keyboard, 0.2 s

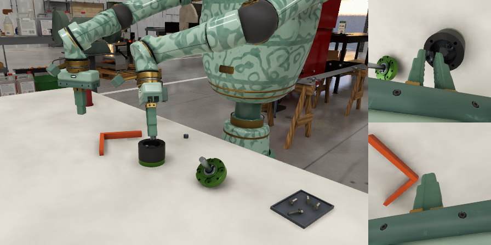R -304 265 856, 0 100 0, -96 0 26, 0. L -76 276 719, 10 93 -35, -24 36 90, 15. Base. Camera 367, 1 33 94, 100 -3 0

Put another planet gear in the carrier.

L> a2 f5 w1 x15
